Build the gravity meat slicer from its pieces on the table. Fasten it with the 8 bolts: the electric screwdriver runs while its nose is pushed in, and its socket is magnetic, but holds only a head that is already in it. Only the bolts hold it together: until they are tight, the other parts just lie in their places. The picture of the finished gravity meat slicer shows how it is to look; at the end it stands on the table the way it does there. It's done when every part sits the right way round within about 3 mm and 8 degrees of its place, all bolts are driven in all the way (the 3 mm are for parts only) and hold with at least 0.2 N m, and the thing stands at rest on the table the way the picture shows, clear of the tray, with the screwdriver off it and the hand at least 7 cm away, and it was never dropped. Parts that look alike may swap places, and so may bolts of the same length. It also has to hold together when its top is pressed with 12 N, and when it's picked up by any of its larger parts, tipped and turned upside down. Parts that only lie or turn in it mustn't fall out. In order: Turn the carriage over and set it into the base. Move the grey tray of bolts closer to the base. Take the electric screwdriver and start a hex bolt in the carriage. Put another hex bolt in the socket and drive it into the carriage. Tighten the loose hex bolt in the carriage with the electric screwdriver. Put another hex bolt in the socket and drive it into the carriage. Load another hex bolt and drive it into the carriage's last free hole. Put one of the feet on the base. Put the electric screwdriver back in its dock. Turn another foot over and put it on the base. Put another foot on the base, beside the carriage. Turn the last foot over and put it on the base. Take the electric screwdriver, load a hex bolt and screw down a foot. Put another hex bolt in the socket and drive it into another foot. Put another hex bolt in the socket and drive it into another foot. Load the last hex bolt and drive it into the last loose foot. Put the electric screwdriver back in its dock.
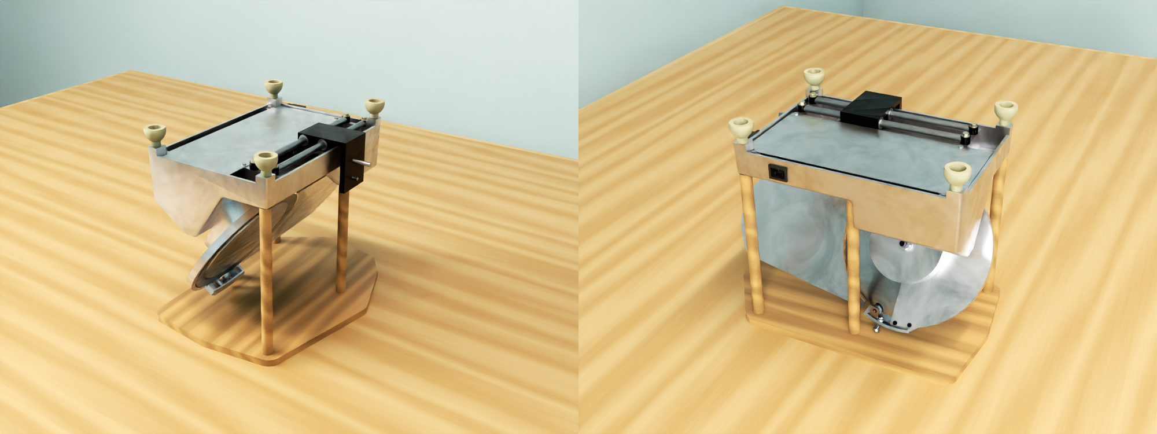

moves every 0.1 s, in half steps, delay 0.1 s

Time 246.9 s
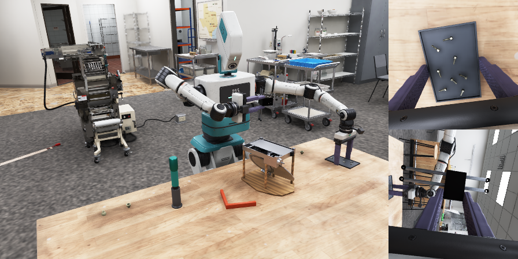C520 R573596597582502557503400500038e461561594 L689692624500600499418500443095e665609693

R516522457507528508500e466532497
R516524446509534511500e460536499
R510522435511538510500e454538502
R503522428512542509500e454544505
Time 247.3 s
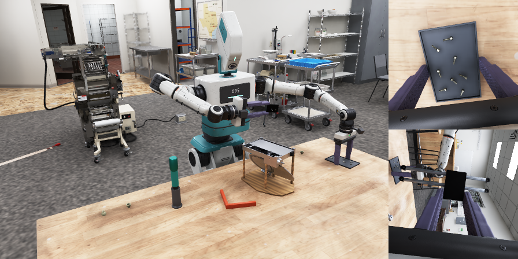C520 R577601586593506535509401492038e454567593 L689692624500600499418500443095e665609693

R497520422512544509500e450546507
R490514417514546508500e452548510
R479508415516548507500e454546514
R470504413518550506500e457544514
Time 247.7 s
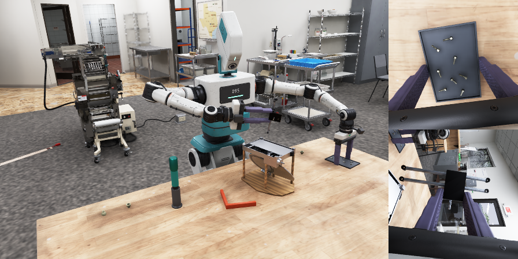C520 R576605568599511502511403478038e444577595 L689692624500600499418500443095e665609693

R461496413516550504500
R451494415515548502500
R445490421514546501500e474510518
R445488433512542500500
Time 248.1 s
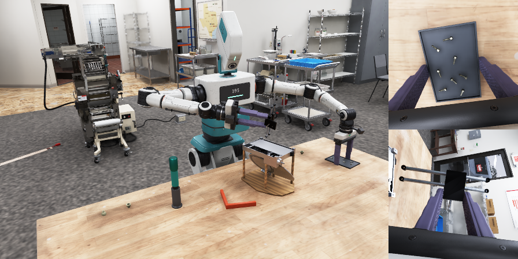C520 R567605550593516467503407463038e436584598 L689692624500600499418500443095e665609693

R451482446508536498500e485486518
R459488459508528498500
R467490469506522499500
R476494480504514500500
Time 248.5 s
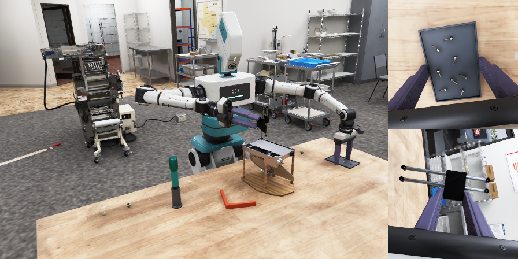C520 R557602539582518446492410458038e432582602 L689692624500600499418500443095e665609693

R485496490502508499500
R493498497
hold
hold
hold
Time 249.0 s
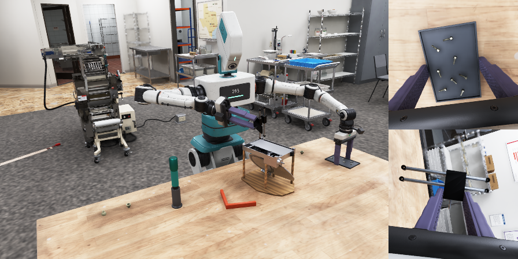C520 R554601537579518442489410457038e431582603 L689692624500600499418500443095e665609693

hold
hold
hold
hold
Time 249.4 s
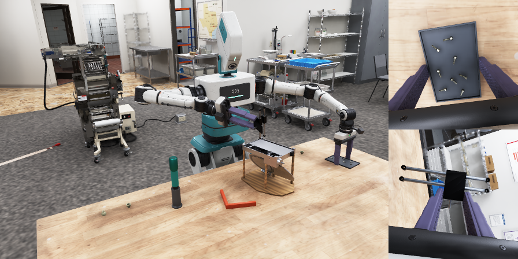C520 R554601537579518442490410457038e431582603 L689692624500600499418500443095e665609693

hold
hold
hold
hold
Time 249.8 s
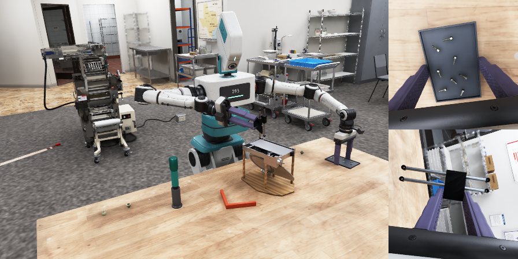C520 R554601537579518442490410457038e431582603 L689692624500600499418500443095e665609693

hold
hold
hold
hold
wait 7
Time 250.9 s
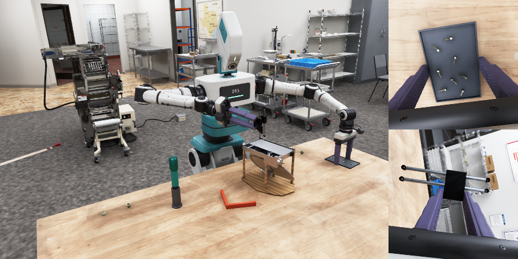C520 R554601537579518442490410457038e431582603 L689692624500600499418500443095e665609693

hold
hold
hold
hold
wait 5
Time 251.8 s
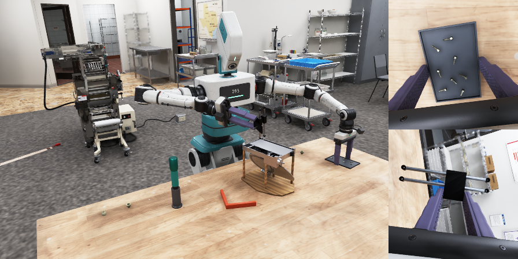C520 R554601537579518442490410457038e431582603 L689692624500600499418500443095e665609693

hold
hold
hold
hold
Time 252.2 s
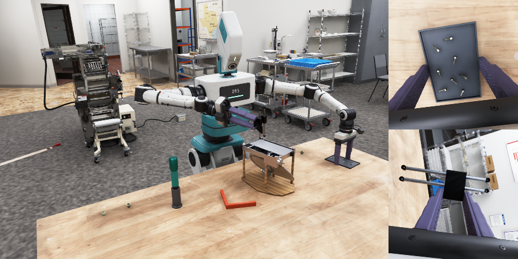C520 R554601537579518442490410457038e431582603 L689692624500600499418500443095e665609693

hold
hold
hold
hold
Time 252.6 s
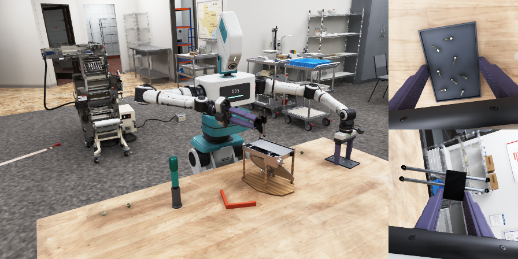C520 R554601537579518442490410457038e431582603 L689692624500600499418500443095e665609693

hold
hold
hold
hold
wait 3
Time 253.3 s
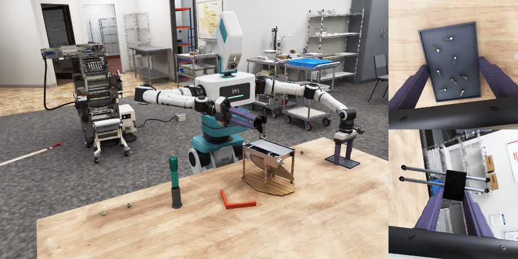C520 R554601537579518442490410457038e431582603 L689692624500600499418500443095e665609693

hold
hold
hold
hold
hold
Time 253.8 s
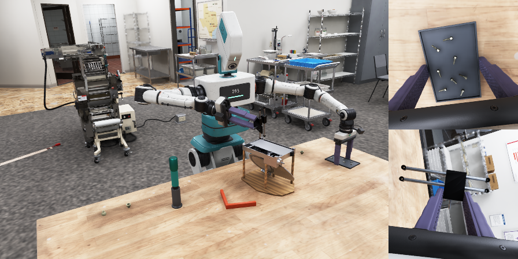C520 R554601537579518442490410457038e431582603 L689692624500600499418500443095e665609693

hold
hold
hold
hold
hold
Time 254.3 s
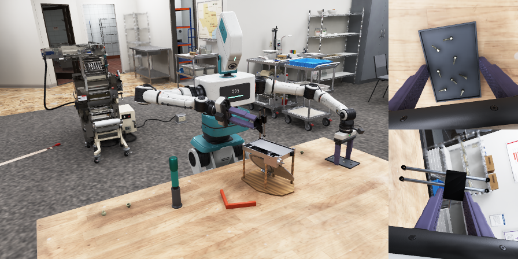C520 R554601537579518442490410457038e431582603 L689692624500600499418500443095e665609693

hold
hold
hold
hold
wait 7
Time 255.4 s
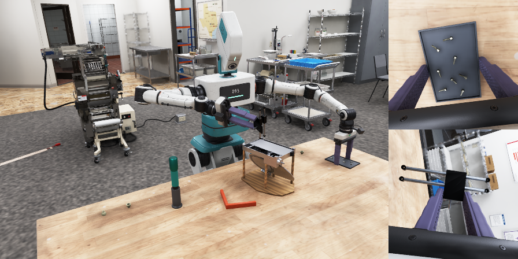C520 R554601537579518442490410457038e431582603 L689692624500600499418500443095e665609693

hold
hold
hold
hold
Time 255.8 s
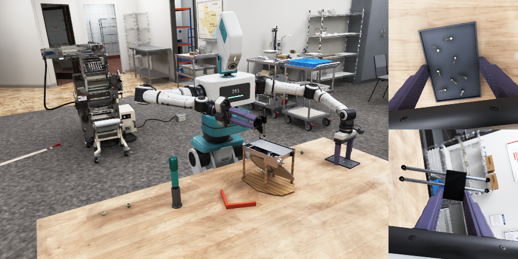C520 R554601537579518442490410457038e431582603 L689692624500600499418500443095e665609693

hold
hold
hold
hold
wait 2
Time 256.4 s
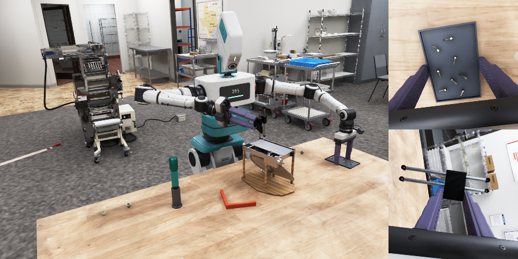C520 R554601537579518442490410457038e431582603 L689692624500600499418500443095e665609693

hold
hold
hold
hold
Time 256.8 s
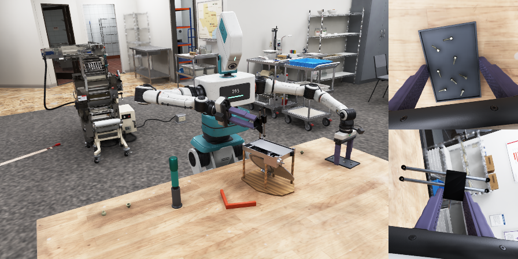C520 R554601537579518442490410457038e431582603 L689692624500600499418500443095e665609693

hold
hold
hold
hold
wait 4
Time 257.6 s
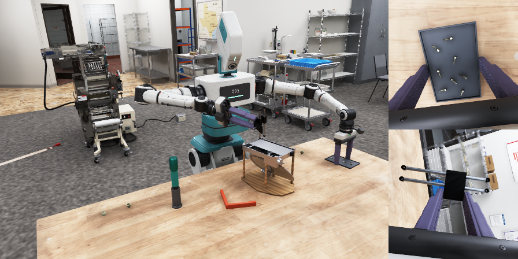C520 R554601537579518442490410457038e431582603 L689692624500600499418500443095e665609693

hold
hold
hold
hold
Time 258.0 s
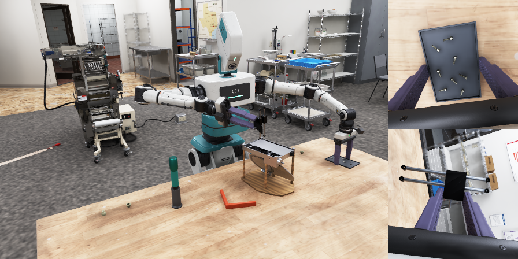C520 R554601537579518442490410457038e431582603 L689692624500600499418500443095e665609693

hold
hold
hold
hold
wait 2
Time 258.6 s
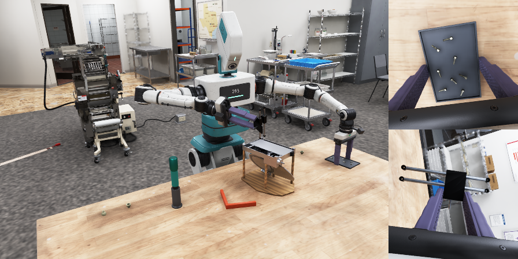C520 R554601537579518442490410457038e431582603 L689692624500600499418500443095e665609693

hold
hold
hold
hold
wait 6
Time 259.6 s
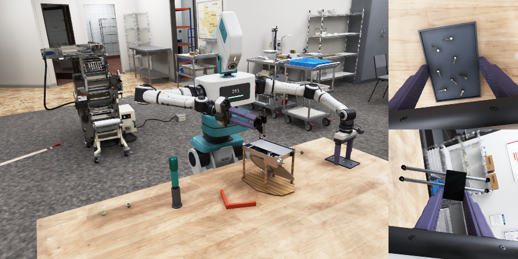C520 R554601537579518442490410457038e431582603 L689692624500600499418500443095e665609693

R497498499
R492498495501502497500
R482496490501504497500
R471496487501506497500e487498513
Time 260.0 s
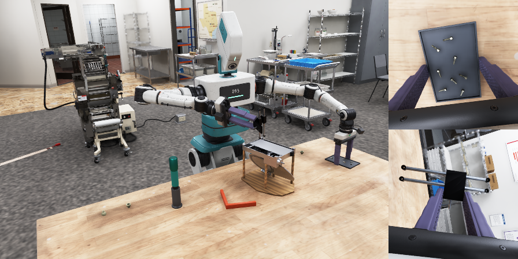C520 R554601536579518442489410457038e431582603 L689692624500600499418500443095e665609693

R463496485501508497500
R456496482501510497500
R450498479502512496500e477510523
R445498479501512495500
